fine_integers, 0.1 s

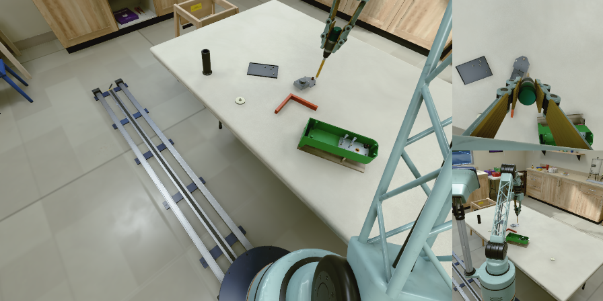R 849 -152 218, 1 1 -100, -59 -81 -1, 33. Base. Head 2 57. Camera 51 213 663, 55 2 -84, 4 -100 0
84910,-15177,21790,-29789,9722,-66,3271,0,0,0,435,9885

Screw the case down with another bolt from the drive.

81133,-15345,23558,-29789,9726,-35,24,2,-5,-1,430,9885
